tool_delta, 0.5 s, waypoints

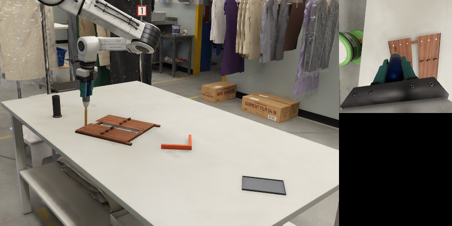R -368 452 1605, -9 99 8, 42 -3 91, 34. Base. Camera 644, 1 32 95, 100 -3 0

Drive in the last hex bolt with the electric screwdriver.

R516496502504487500466 B500500500
